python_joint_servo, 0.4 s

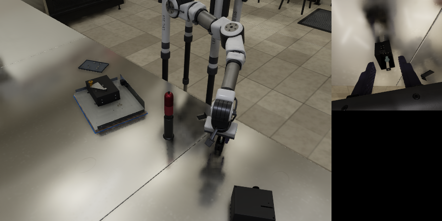R joints -72 89 109 59 82 96 2, 626 435 60, -37 -8 -93, 21 -98 0, 44. Torso joints 661. Base. Camera 1392 688 856, -64 -42 -64, -55 83 0
arm.servo_j([-1.263, 1.554, 1.900, 1.030, 1.427, 1.669, 0.039])
arm.gripper.move(0.044)
torso.move(0.661)
base.move(0.000, 0.000, 0.000)

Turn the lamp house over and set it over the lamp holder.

arm.servo_j([-1.266, 1.545, 1.907, 1.033, 1.433, 1.658, 0.038])
